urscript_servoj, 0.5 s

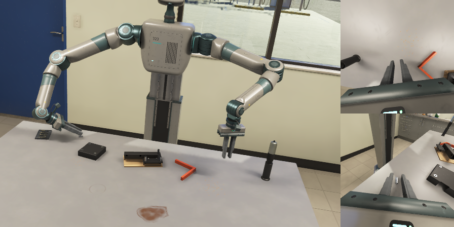R joints 33 64 -80 65 -45 82 -142, 322 -440 35, -40 75 -53, 88 47 0, 29. L joints 78 63 -105 102 79 -66 65, 538 424 149, 0 0 -100, 38 -92 0, 21. Torso joints 849. Camera 2166 275 1020, -92 -9 -39, -14 99 10
servoj([0.5841, 1.1105, -1.3977, 1.1397, -0.7919, 1.4275, -2.4780]) # right
rq_move(198) # right
servoj([1.3696, 1.0958, -1.8385, 1.7763, 1.3786, -1.1560, 1.1313]) # left
rq_move(214) # left
set_torso([0.849])

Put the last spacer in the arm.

servoj([0.5780, 1.0642, -1.3982, 1.0677, -0.8084, 1.4455, -2.5214]) # right
